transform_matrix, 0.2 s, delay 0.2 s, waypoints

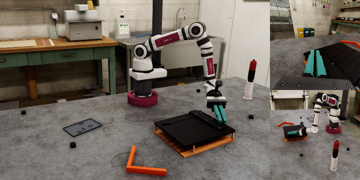R 481 139 77, 86 -43 -27, -45 -89 -2, 6. Camera 1182 -538 537, -87 36 -34, 38 92 0
matrix: 0.231 -0.446 0.865 0.481 -0.136 -0.895 -0.425 0.139 0.963 -0.019 -0.267 0.077; gripper: 0.006

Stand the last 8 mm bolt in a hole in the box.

matrix: 0.227 -0.450 0.864 0.481 -0.142 -0.893 -0.428 0.139 0.963 -0.026 -0.267 0.076; gripper: 0.000
